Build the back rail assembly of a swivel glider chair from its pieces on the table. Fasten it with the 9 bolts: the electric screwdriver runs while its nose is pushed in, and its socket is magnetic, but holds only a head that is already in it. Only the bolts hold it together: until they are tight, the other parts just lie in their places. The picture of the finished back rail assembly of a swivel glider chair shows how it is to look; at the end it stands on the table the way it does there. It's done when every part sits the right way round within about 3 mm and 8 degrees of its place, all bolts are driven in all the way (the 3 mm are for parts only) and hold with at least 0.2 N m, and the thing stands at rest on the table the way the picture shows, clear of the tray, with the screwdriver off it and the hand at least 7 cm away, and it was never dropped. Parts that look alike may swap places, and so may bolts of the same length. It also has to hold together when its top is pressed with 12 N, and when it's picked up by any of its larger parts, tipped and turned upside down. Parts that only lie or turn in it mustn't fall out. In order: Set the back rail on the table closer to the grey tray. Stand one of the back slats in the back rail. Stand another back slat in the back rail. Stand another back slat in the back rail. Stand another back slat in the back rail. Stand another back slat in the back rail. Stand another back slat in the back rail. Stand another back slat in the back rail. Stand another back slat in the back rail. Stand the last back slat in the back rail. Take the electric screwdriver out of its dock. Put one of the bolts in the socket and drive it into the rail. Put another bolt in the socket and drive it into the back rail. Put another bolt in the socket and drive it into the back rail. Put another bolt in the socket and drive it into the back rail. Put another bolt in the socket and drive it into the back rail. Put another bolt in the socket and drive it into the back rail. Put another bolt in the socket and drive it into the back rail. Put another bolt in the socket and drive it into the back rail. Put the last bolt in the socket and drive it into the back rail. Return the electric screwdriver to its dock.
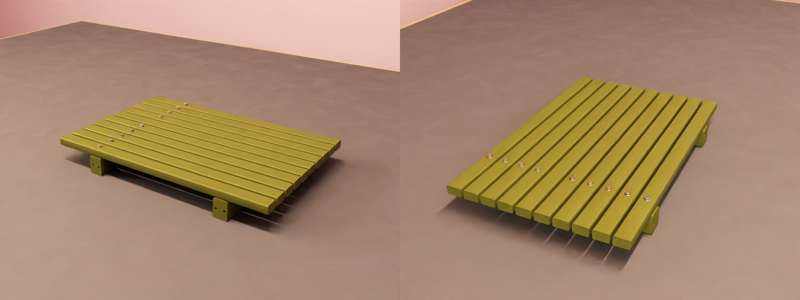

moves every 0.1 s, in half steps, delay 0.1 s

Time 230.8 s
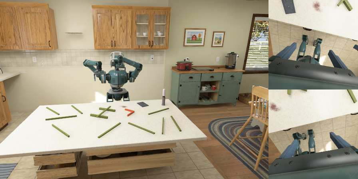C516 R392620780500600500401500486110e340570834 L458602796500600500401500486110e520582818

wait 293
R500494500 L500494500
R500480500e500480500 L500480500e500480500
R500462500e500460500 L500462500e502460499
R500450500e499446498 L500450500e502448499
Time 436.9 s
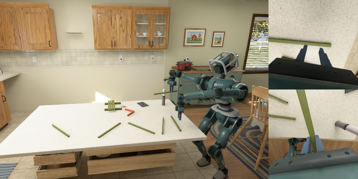C516 R608635706500600501460499591017e642596771 L610675615501600500507500400041e678601591

L495512498500422500500
L497514497500424500500
L496512495500424500500
L496512495500424500500
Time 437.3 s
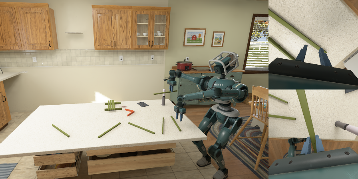C516 R608634706500600501460499591017e642596771 L609677615501600500559500419041e678602593

L496514495500422500500
L497516497500422500500
L497518497500422500500
L497522497500424500500
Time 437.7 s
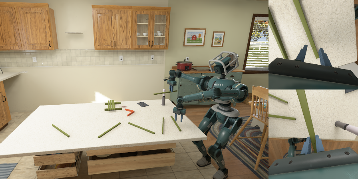C516 R608634706500600501460499591017e642596771 L608681614500600500596500471041e677603594

L497528497500430500500
L498534496500442500500e496524502
L500540500500466500500
L500542500
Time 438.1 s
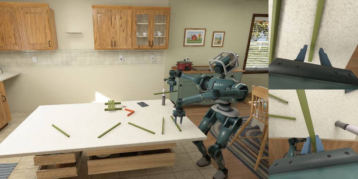C516 R608634706500600501460499591017e642595771 L608688613501600500600499505041e676608595

L498536501498498501500
L497524499498500501460
L497512499
hold
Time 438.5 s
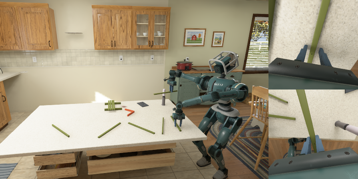C516 R608635706500600501460499591017e642596771 L608693613500600500600500506031e675612597

hold
hold
hold
hold
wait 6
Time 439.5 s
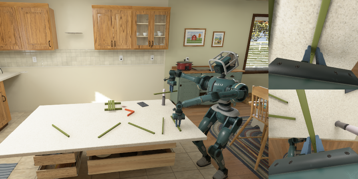C516 R608634706500600501460499591017e642596771 L608694613500600499600500505017e675612597

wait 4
L500496500
L500482500
L501464497500506500500
L512444488502528499500
L525436478502552499500
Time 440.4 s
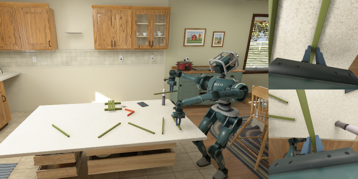C516 R608635706500600501460499591017e642596771 L608687613500600500600500497017e676607594

L536442473500568500500
L540456473500576500500
L543464469500580500500
L544468467501580497500
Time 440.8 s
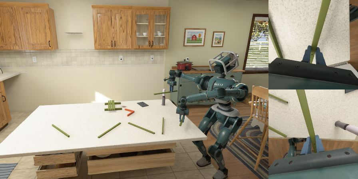C516 R608635706500600501460499591017e642596771 L617676606500600500584500446017e683597582

L546468466501580497500
L544466467500580500500
L541466470500580500500
L540468468499582498500
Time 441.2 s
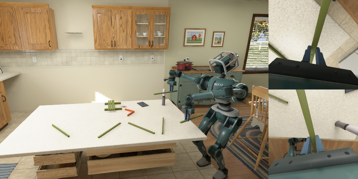C516 R608634706500600501460499591017e642596771 L627669599500600500532500405017e692593571

L539470469501582497500
L538470467502580499500
L540470466500580500500e544486467
L541470466500580500500
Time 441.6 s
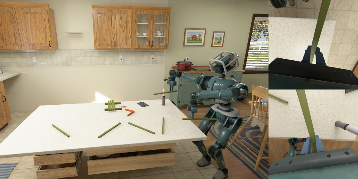C516 R608635706500600501460499591017e642596771 L634663593500600500480500402017e701591563

L541470466499580498500
L540470466499580498500
L541470466500582500500
L541470466502580499500
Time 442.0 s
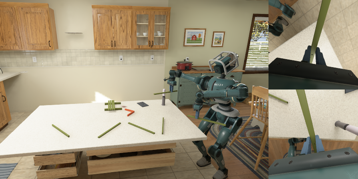C516 R608634706500600501460499591017e642596771 L643657585500600500429500430017e711590556

L540468466499580498500e546494477
L539468469499582498500
L538470467499582498500
L539470465500580500500
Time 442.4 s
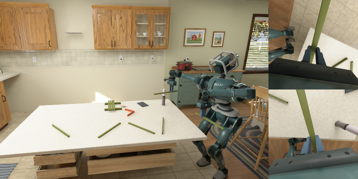C516 R608634706500600501460499591017e642596771 L651650579500600500402500482017e721590551

L542468467500580500500
L543466469500582500500e547498487
L542468467499582498500
L540470468499580498500
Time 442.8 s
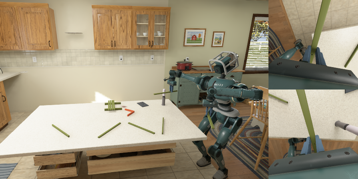C516 R608635706500600501460499591017e642596771 L660643572500600501409500540017e731591548

L541472470499580498500
L539472471500576500500
L534474473500564500500
L526480479500552500500
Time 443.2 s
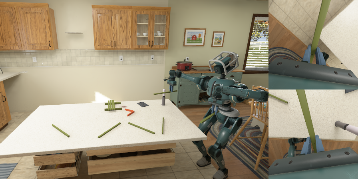C516 R608634706500600501460499591017e642596771 L669637565500600501446499584017e740593546

L518486485500538500500e519496498
L511490491498524501500
hold
L502500499
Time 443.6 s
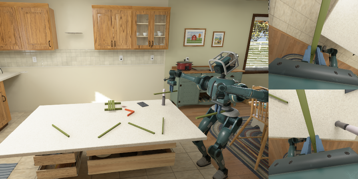C516 R608634706500600501460499591017e642596771 L671635563500600500459500591017e743593545

L500500500500500500500
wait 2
L500500500
hold
B499498501
B497496502
R500500500 B496495504
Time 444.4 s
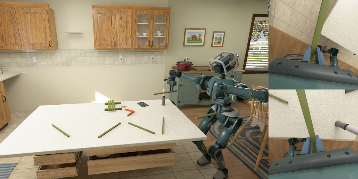C516 R608634706500600501459499591017e642596771 L671635563500600500459500591017e743593546

B495493505
B494491506
B492489507
B490487509
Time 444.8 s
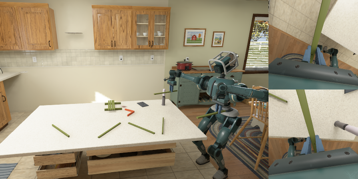C516 R609635708500600501458499591017e642596774 L674635567500600500458500591017e747593551

B489485510
B488483511
B487482512
B486480513
